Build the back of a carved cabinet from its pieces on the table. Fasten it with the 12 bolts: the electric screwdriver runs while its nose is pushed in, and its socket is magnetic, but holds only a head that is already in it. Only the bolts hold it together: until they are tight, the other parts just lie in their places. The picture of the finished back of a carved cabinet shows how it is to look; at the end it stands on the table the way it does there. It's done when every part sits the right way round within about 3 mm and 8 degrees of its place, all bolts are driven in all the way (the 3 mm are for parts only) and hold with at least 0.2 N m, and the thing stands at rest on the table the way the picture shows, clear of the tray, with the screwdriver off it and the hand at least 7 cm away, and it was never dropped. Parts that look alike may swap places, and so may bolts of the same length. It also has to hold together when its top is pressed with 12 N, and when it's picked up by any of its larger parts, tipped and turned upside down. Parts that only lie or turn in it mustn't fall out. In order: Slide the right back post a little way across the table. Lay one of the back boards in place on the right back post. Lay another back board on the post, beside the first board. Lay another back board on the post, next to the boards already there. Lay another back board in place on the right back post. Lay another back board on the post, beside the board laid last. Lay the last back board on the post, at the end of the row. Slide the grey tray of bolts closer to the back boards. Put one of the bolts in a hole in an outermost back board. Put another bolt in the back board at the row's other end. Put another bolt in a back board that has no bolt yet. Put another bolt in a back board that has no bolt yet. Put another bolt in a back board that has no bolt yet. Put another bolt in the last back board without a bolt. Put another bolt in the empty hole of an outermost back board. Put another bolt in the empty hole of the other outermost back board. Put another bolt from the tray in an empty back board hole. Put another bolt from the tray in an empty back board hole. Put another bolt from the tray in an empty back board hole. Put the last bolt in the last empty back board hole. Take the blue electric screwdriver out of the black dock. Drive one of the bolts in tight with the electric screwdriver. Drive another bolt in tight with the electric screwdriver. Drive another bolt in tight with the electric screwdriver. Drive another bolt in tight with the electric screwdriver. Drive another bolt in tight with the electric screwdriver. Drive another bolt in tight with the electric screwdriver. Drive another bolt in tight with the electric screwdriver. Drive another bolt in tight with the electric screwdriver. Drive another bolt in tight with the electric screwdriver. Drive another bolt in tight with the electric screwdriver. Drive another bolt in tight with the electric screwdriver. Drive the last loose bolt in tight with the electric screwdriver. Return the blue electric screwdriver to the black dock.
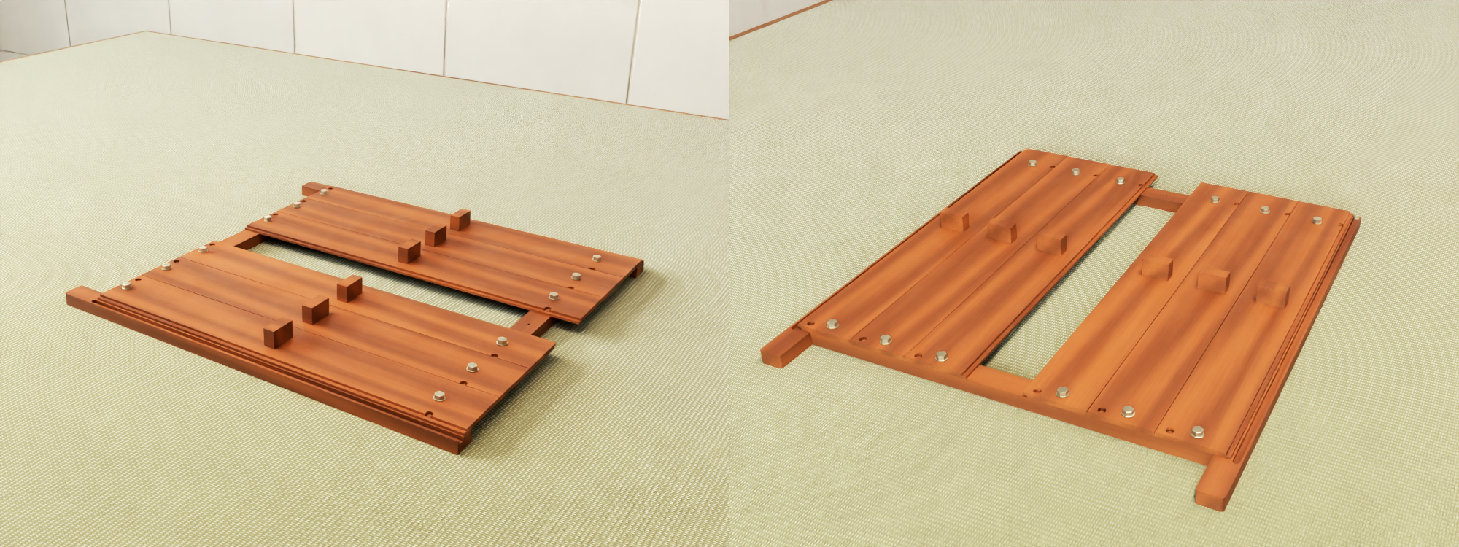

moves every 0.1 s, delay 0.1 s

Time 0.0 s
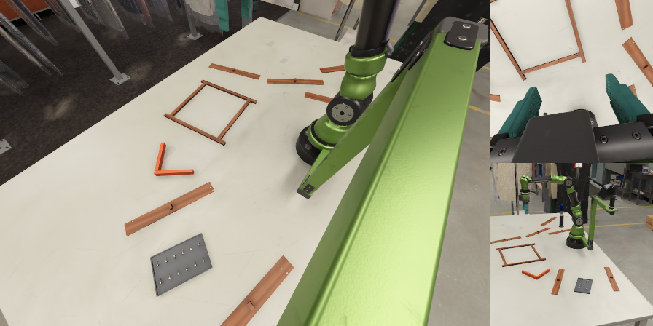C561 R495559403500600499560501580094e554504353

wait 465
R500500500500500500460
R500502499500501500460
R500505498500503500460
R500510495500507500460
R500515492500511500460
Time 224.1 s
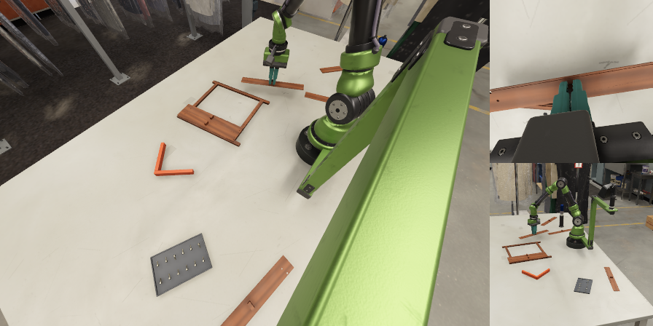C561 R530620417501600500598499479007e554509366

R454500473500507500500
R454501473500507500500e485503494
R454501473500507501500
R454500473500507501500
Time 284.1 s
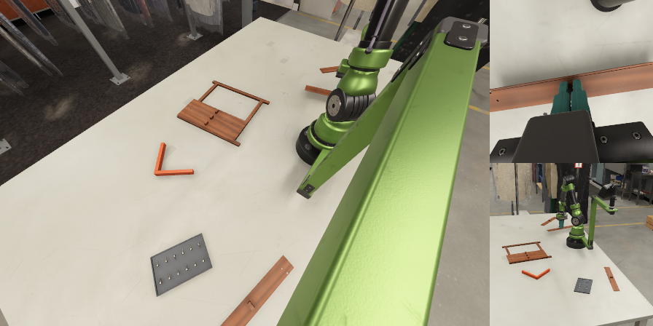C561 R603622404499600500593501464007e572505364

R455497520500502500500
R451500519
R449500516500501501500
R449501513500502501500
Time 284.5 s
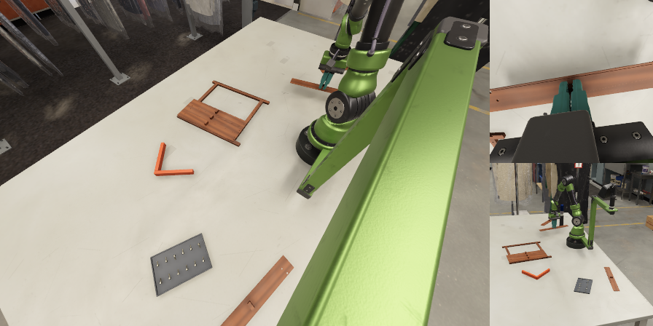C561 R585620412500600500592500462007e566505363

R448501509
R448501506500501500500
R447500503500501500500
R448500499500502501500
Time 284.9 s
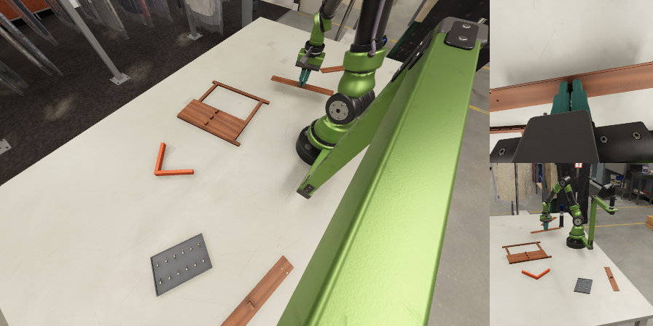C561 R563620416500600499592500460007e558506363

R448499497
R447500495500501500500
R447501493500501500500
R448501491500502501500
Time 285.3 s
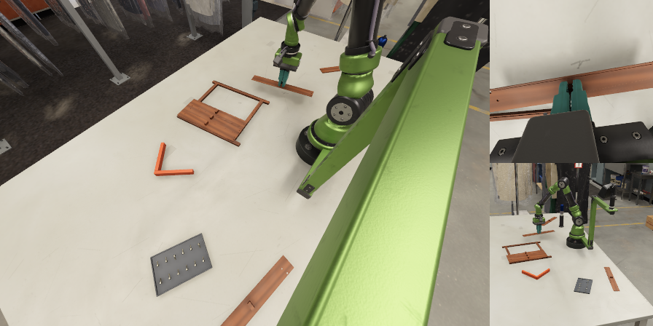C561 R540620415500600499591499458007e551508361

R448501489500502501500
R448500487500502500500
R449500486
R449500486500502501500
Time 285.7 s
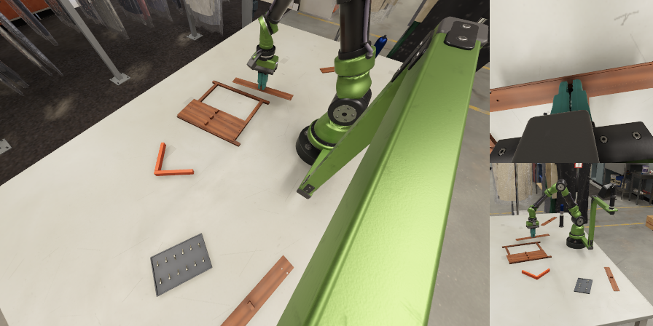C561 R518621410501600499589499455007e542510359

R449500485500502501500
R449500484500502500500
R452502485500502500500
R458505487
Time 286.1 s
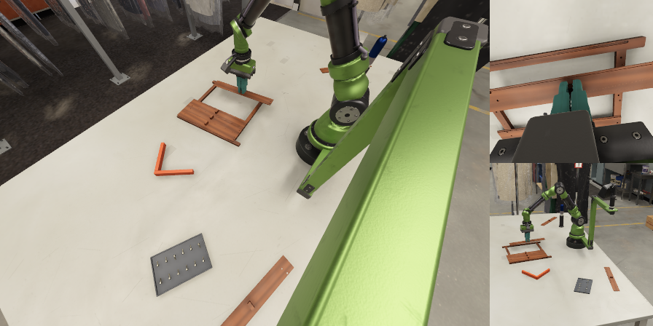C561 R496621403501600499588499453007e533514356

R467509489500501501500
R478513493
R488514497
R495511499
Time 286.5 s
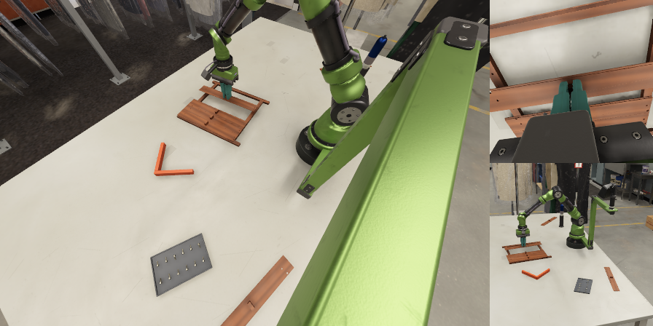C561 R482625399501600499587499451007e525519355

R499507500
hold
hold
hold
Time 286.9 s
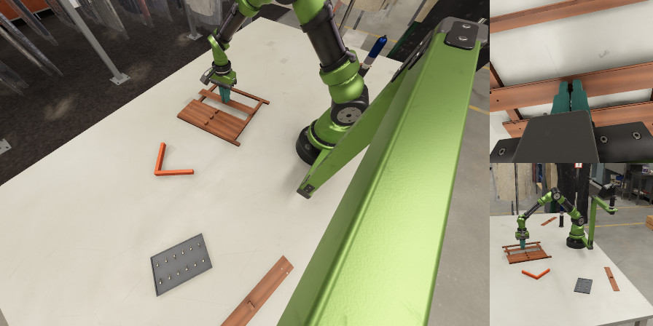C561 R481628398500600499587499451007e523521355

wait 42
R501501500
R501502500500501501500
R501503500
R500503501
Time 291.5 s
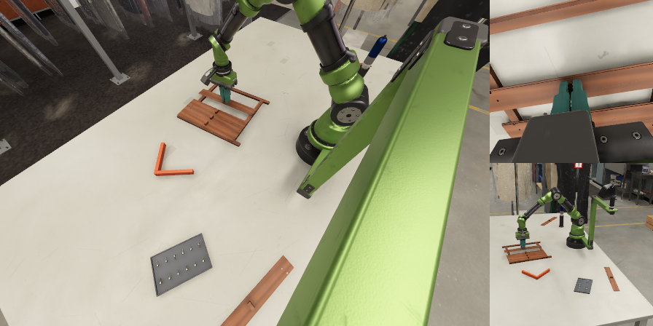C561 R481628398499600499587500451007e523521355

R500503501
R500502500
R500502500
R500503500
hold
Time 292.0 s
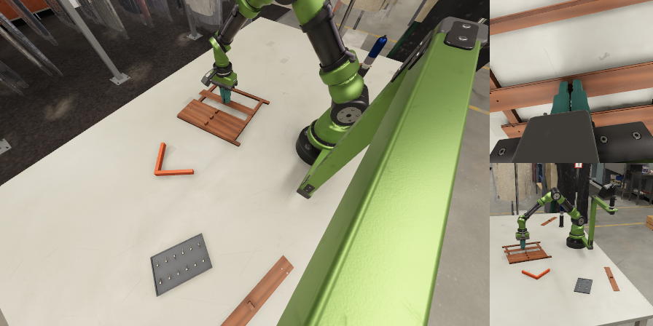C561 R481629398499600499587500451007e523521356

hold
R500503500500500500500
hold
hold
hold
hold
hold
hold
hold
hold
hold
hold
hold
hold
hold
hold
hold
hold
hold
hold
hold
hold
hold
hold
hold
hold
hold
hold
hold
hold
hold
hold
hold
hold
hold
hold
hold
R500502500
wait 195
R500502500500500500515
hold
hold
hold
hold
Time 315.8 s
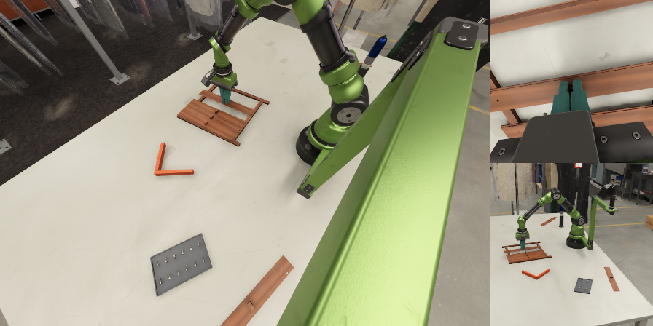C561 R481629399499600500587500451007e522522356

hold
R501500500
R501497500
R502491501
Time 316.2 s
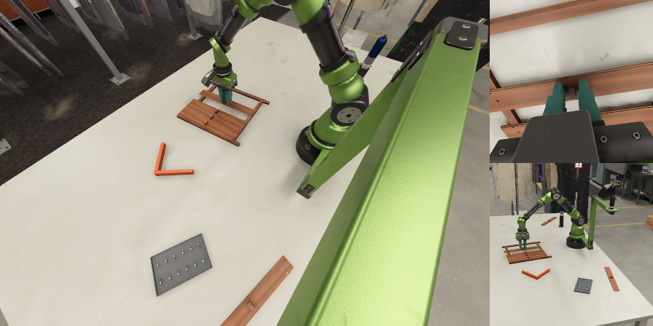C561 R481630399500600499587500451022e522522356

R505485504500499500500
R510482509500497500500
R518483517500495500500
R526486525500493500500
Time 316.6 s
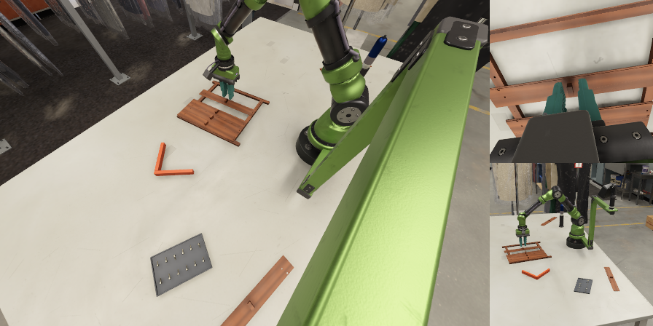C561 R484623401499600500589500454022e526519355

R534491531500492500500
R539495534500491500500
R541497535500491500500
R542497535500491500500
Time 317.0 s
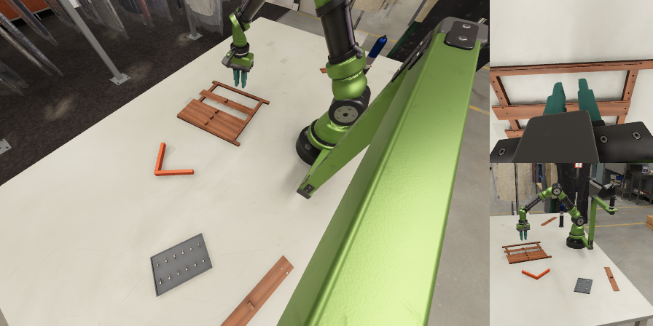C561 R499620415499600499594501465022e533516361

R544497534500491499500
R545498533500491499500
R545498531500492500500
R545498530500492500500
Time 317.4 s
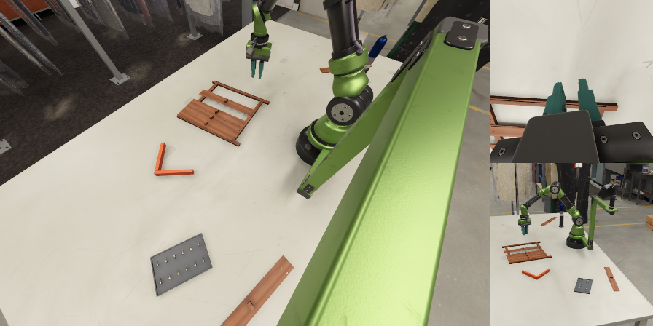C561 R518619429499600499597501477022e540516370

R546498529500492500500
R547499527500492499500
R548499526501492499500
R549499524501492500500
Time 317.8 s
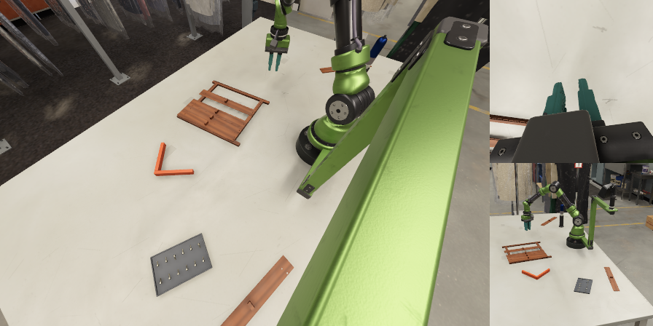C561 R538618441499600499599501489022e547517377

R549499523500492500500
R550500522500492499500
R550500520501492499500
R551500518500492500500
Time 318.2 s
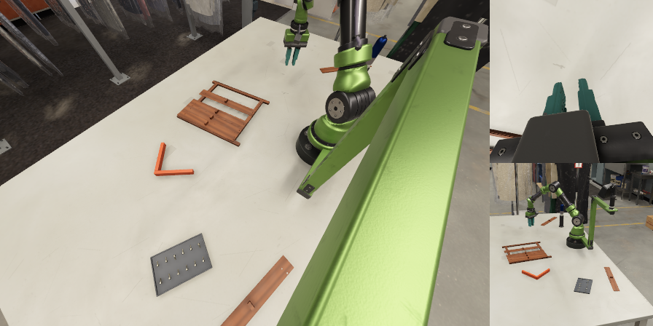C561 R559618451499600499600501501022e556519385

R552500516500492500500
R552501515500492500500
R552501514501493500500
R553501513501494499500
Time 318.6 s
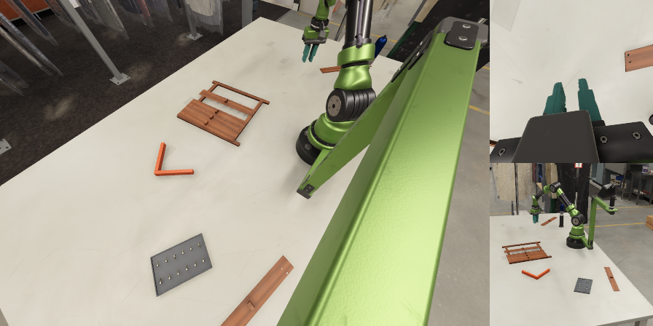C561 R581618458499600499599501513022e566522391

R553502512500495499500
R553503511500496500500e520517515
R554503510e514521516
R554503509e513525517
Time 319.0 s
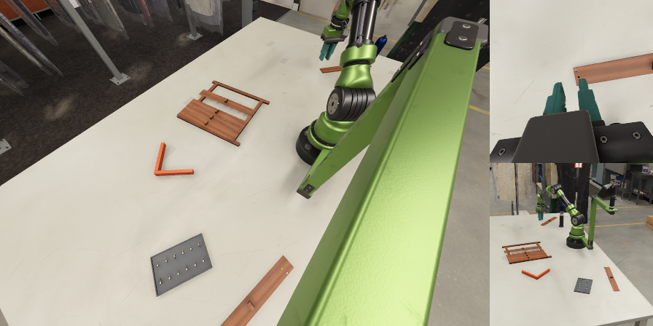C561 R604619463499600499598501520022e576529397

R554503508e516528518
R553503508500499499500e519531517
R548503507e520531514
R539503506e520528510
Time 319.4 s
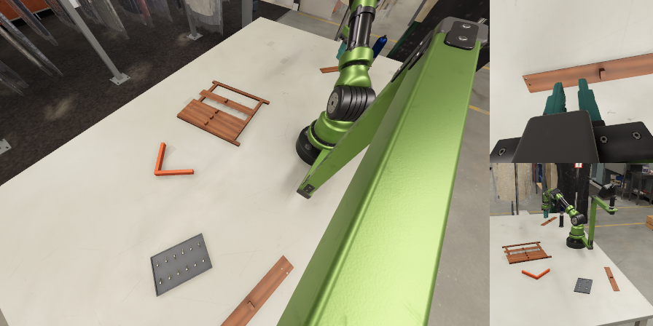C561 R626620467499600499598501521022e583541405

R527502504501500500500e514521507
R516501502
hold
hold
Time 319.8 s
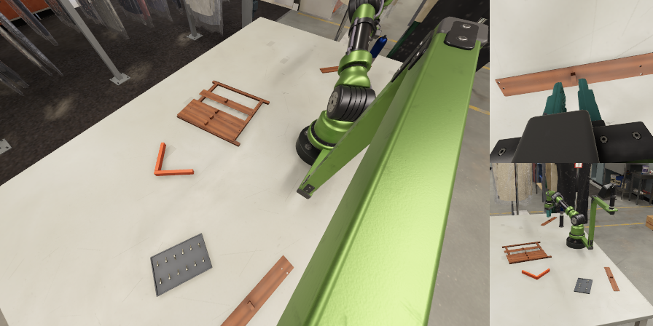C561 R636621469499600500598501521022e590550408

R500500500
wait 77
R500501500
R500505499e497505503
R500511499
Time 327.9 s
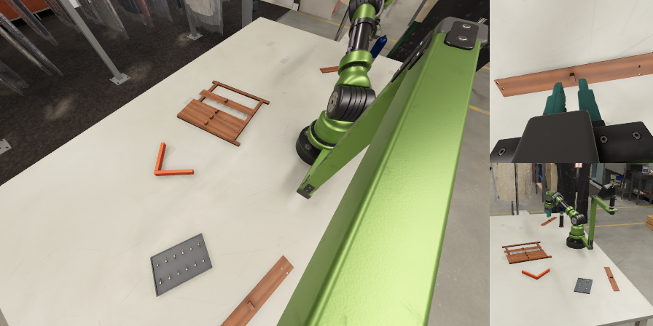C561 R637621469499600500598501521022e590550408

R500517498e495510505
R501520498
R501518498e495511505
R500514499
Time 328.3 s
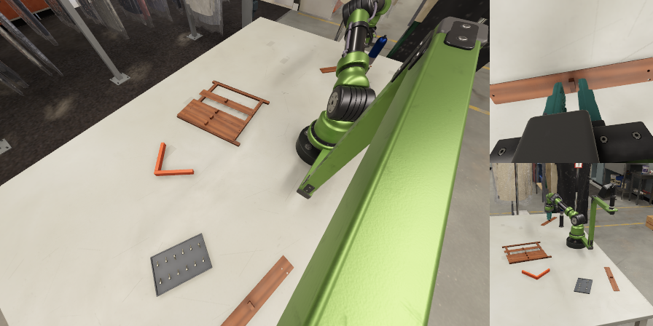C561 R637628468499600500598501521022e588554410

R500508500
R500505500e498506502
hold
R500500500
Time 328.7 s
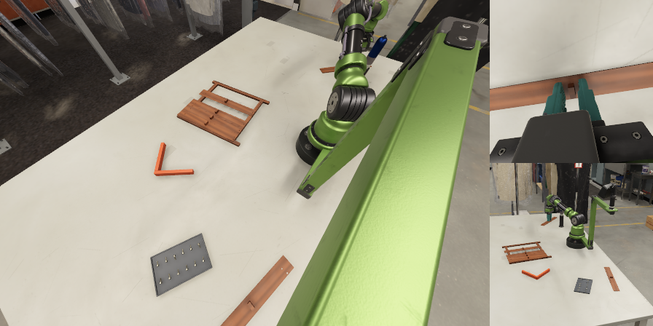C561 R637632468499600500598501521022e587557411

hold
R501500500500500500478
hold
hold
hold
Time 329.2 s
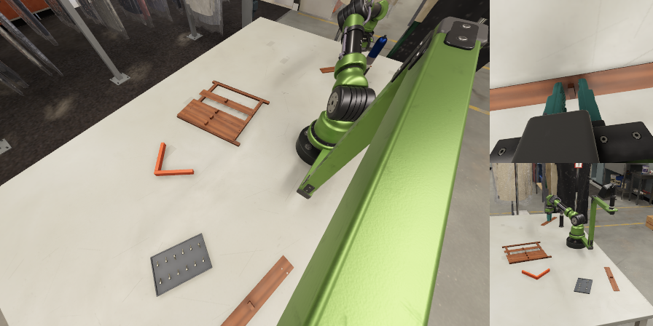C561 R637632468499600500598501521022e587557411

hold
hold
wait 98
R500499500
R500495500
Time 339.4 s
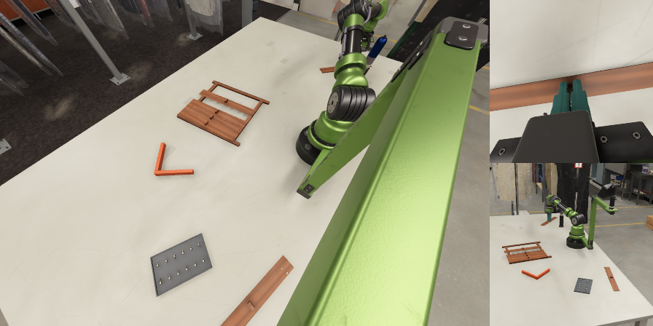C561 R637632468499600500598501521007e586557411

R499488500e496499500
R498481500500499500500
R494478501500497500500
R489479503500494500500
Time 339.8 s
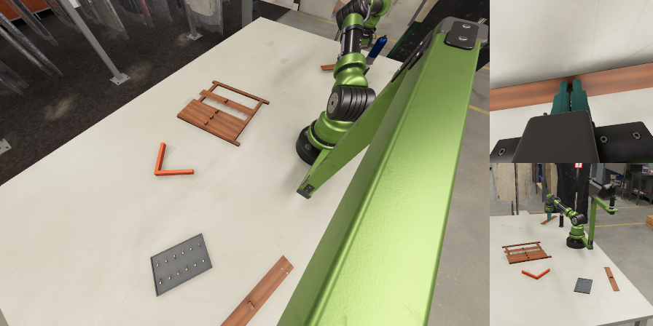C561 R637627468499600500598501521007e585556411

R482484505500489500500
R475491507500485500500
R470497509499483500500e481496501
R467500508499482500500
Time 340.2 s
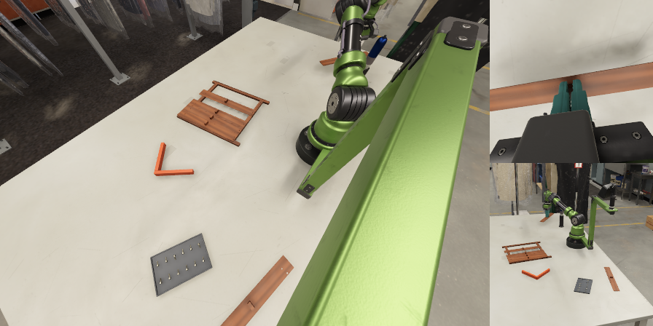C561 R629620470499600501593501536007e581551410

R465501507500481500500
R462500507500481500500
R461500507500481500500
R459500506500481500500
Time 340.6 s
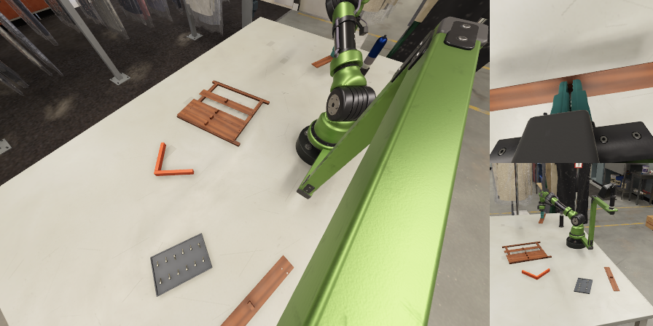C561 R614620473499600500580501560007e572549409

R458500504500481500500
R455499503500481500500
R453500500500481501500
R452500498500481500500
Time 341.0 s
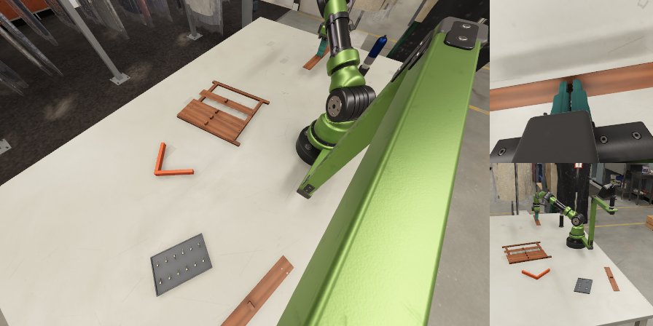C561 R596620475499600500560500580007e562545407

R450500496500482500500
R448500494499482500500
R448501491499482500500
R447500488500482500500e473490484
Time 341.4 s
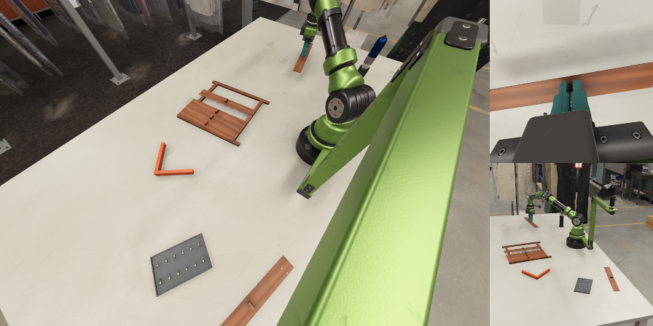C561 R575620473499600500536501593007e552540402

R447500485500482501500
R449500483500482500500
R450500480500482500500
R451500478500482500500
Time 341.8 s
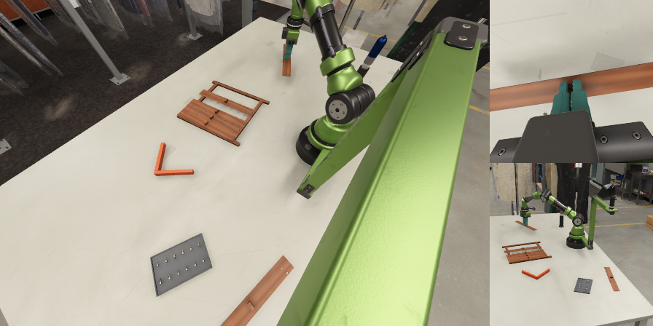C561 R553620467499600500510500600007e542536395

R452501476499483500500e481491479
R454500474499483500500
R455500471500483500500
R456499469500482501500
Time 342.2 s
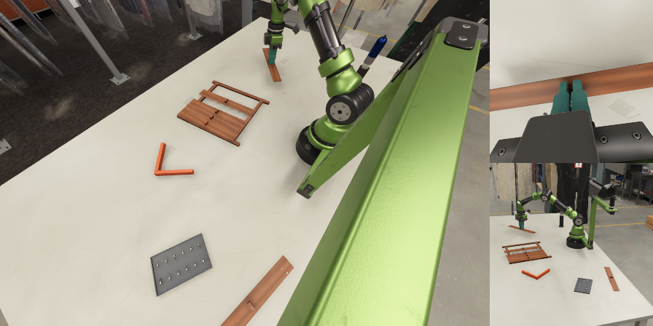C561 R532621456500600499484501599007e534531386

R457500468499482500500e487491476
R459500466499482500500
R461500464500482500500
R464500463500482500500
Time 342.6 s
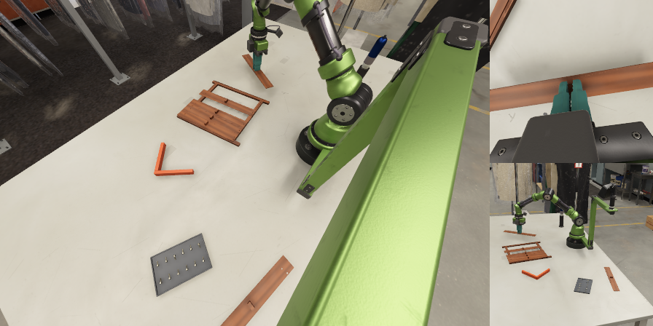C561 R514620443500600499458501591007e529527375

R465500462500482500500
R467500462500481500500e494493477
R470500462499481500500
R473500463499481500500
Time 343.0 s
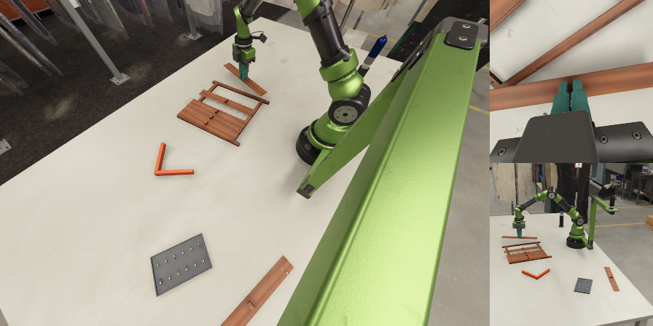C561 R499620426500600499435500576007e526522365

R476502465500482500500
R480505469500484500500
R484509475500488501500
R490513484500492500500
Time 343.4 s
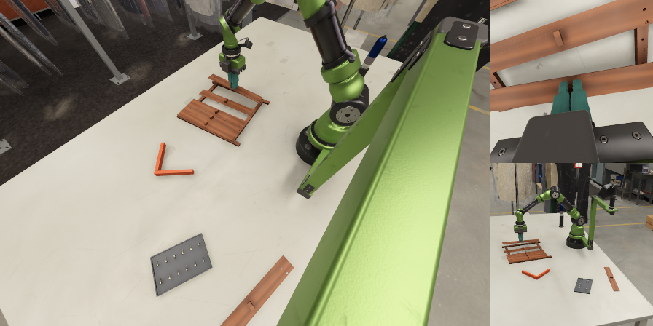C561 R489621411500600499417501556007e525520359

R494514491500496500500
R498512497
R500507500
hold
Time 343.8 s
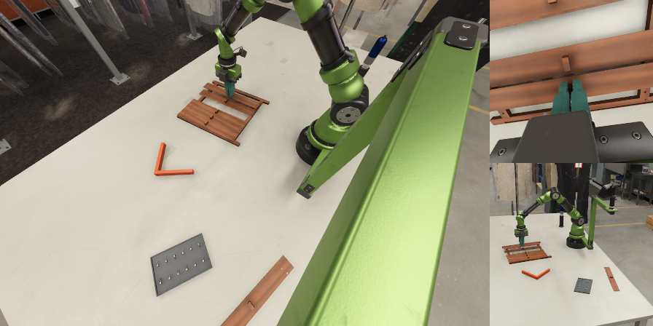C561 R486627407500600499413500550007e523522358

R500501500500499500500
hold
R500500500500500500500
hold
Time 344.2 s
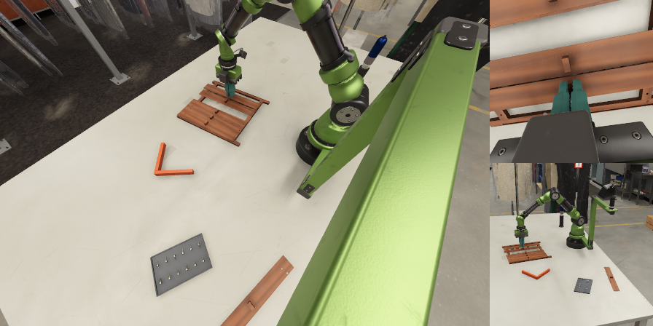C561 R486628407500600499413500549007e523522358

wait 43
R500501500
hold
R500502500
R500503500e496502498
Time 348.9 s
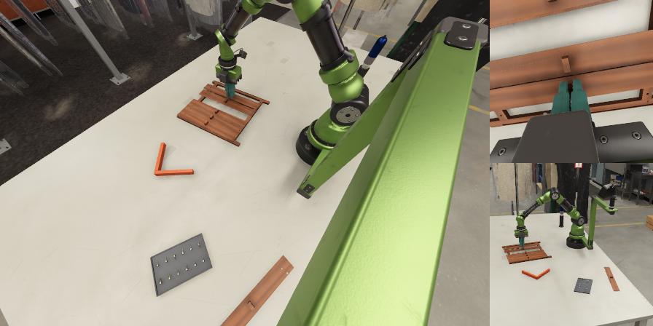C561 R486628407500600499413500549007e523522358

R500503500
R500503500
hold
R500502500
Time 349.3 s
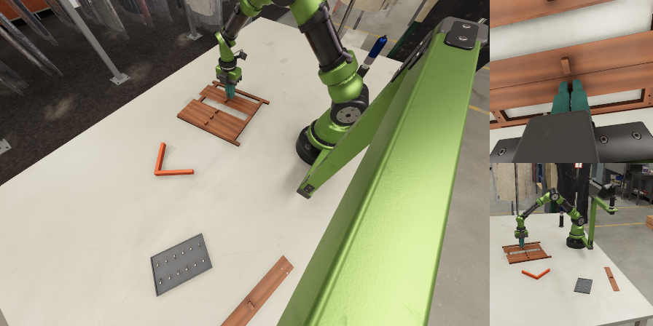C561 R486629407500600499413500549007e522523358

R500502500
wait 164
R500502500500500500515
hold
hold
hold
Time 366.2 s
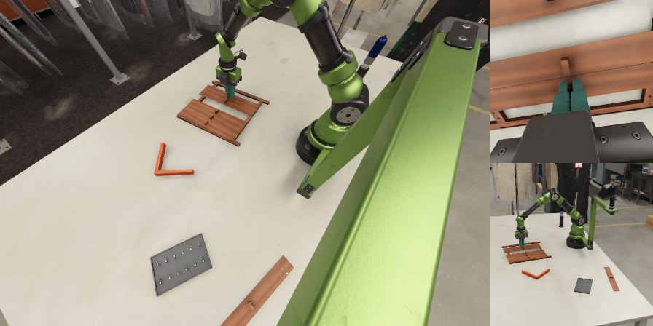C561 R486629407500600499413500549007e522523358

hold
hold
hold
R499498500
R499494500
